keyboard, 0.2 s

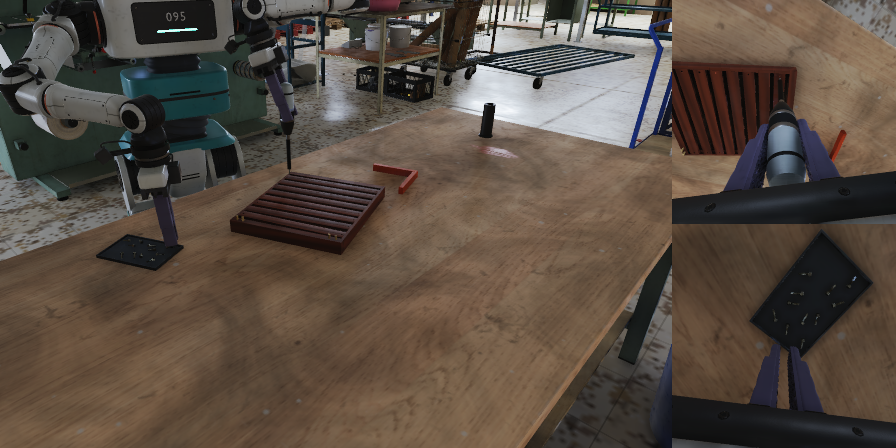R -340 515 903, 4 100 1, -21 0 98, 11. L -117 356 1252, 33 94 -6, 18 0 98, 37. Base. Camera 559, 0 47 88, 100 0 0

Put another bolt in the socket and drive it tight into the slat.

R> a6 f4 s1 i1 l7 L> a2 f6 w1 x37
